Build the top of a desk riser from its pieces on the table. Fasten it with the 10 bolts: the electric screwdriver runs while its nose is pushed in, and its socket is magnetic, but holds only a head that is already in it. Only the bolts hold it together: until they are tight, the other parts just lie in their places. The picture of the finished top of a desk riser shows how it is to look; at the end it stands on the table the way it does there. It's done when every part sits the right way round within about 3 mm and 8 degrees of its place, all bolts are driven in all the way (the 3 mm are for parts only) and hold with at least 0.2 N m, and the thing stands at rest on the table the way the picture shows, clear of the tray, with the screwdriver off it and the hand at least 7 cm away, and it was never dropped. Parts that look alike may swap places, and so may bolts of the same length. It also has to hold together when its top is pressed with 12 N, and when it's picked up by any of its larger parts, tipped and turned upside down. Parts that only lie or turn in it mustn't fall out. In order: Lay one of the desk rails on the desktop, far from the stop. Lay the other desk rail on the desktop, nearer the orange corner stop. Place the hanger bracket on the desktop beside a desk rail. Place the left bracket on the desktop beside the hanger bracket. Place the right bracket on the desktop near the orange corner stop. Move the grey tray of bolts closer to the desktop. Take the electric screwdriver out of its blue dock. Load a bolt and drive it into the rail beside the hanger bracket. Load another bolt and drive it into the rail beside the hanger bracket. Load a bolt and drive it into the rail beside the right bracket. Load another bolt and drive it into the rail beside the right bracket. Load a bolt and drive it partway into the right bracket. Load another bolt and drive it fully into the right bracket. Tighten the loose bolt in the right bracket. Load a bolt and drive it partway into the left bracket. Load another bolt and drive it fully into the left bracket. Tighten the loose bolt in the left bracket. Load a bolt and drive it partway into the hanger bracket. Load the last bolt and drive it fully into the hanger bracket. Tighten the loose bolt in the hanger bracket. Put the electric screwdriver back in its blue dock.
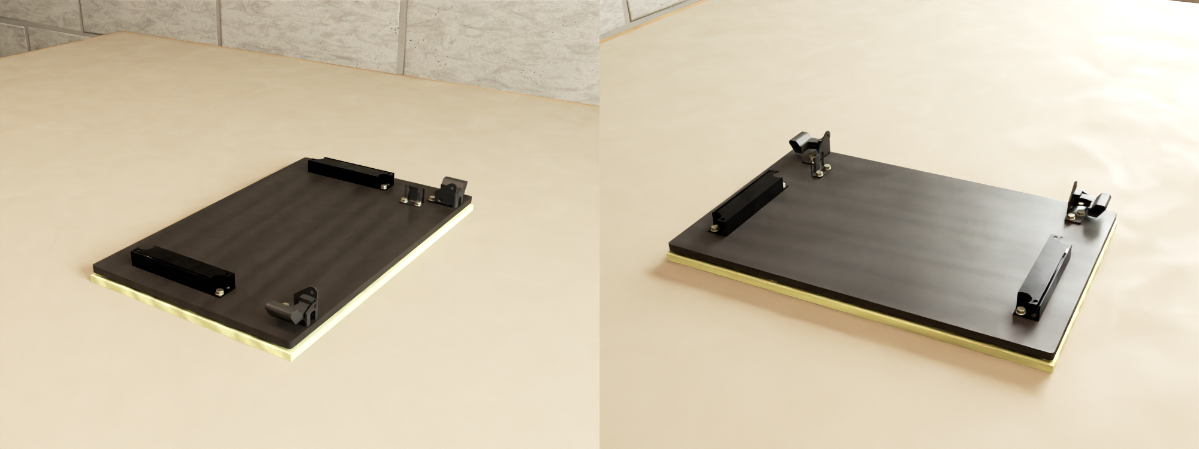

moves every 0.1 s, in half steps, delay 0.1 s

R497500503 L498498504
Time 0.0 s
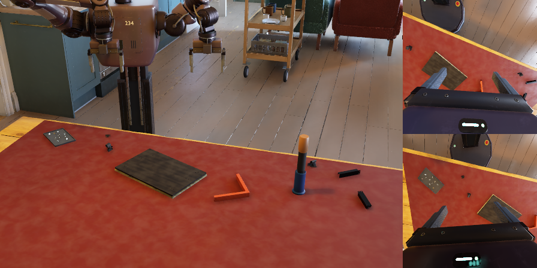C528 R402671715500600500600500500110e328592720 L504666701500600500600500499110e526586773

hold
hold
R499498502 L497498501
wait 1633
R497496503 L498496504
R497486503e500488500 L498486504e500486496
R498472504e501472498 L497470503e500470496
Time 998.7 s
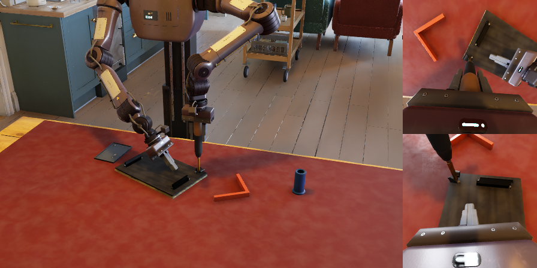C528 R473748647558576470454499411000e393660722 L495714645500600499405500530034e554605667

hold
hold
hold
hold
hold
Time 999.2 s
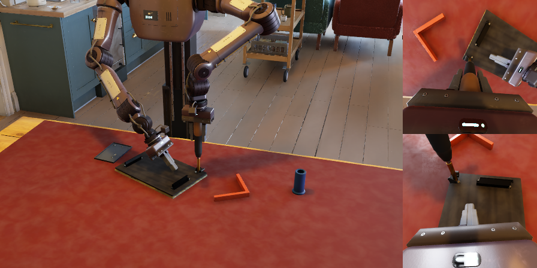C528 R473748647558576470454499411000e393660722 L495714645500600499405500530034e554605667

hold
hold
hold
hold
hold
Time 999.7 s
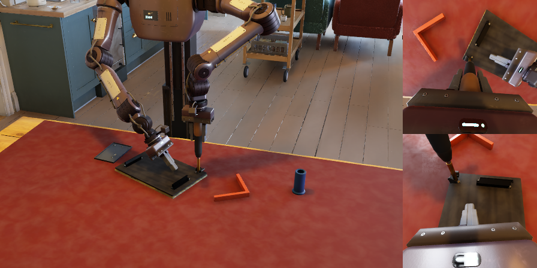C528 R473748647558576470454499411000e393660722 L495714645500600499405500530034e554605667

hold
hold
hold
hold
hold
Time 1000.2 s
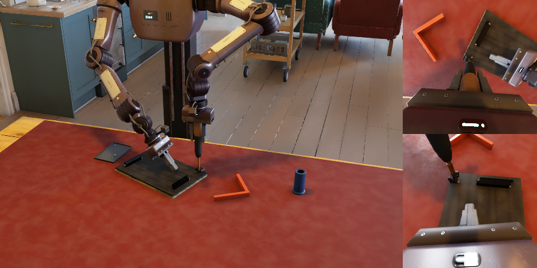C528 R473748647558576470454499411000e393660722 L495714645500600499405500530034e555605667

hold
hold
hold
hold
hold
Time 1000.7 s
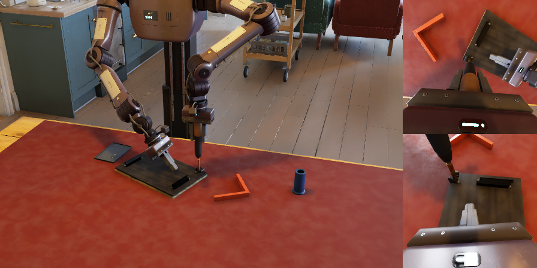C528 R473748647558576470454499411000e393660722 L495715645500600499405500530034e555605667

hold
hold
hold
hold
hold
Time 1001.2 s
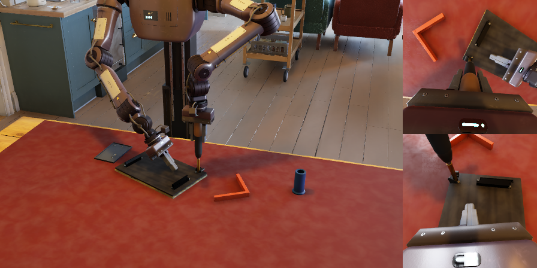C528 R473748647558576470454500411000e393660722 L496715645499600499405500530034e555605667

hold
hold
hold
hold
hold
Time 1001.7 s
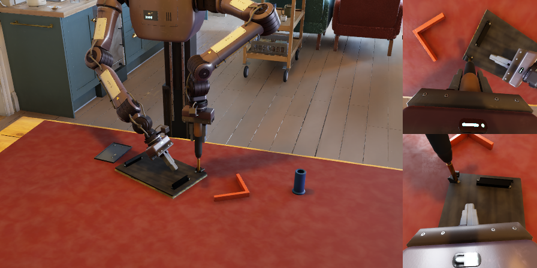C528 R473748647558576470454500411000e393660722 L496715645499600499404500530034e555605667

hold
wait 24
L501502503
L501498503
L501492503
L501486503
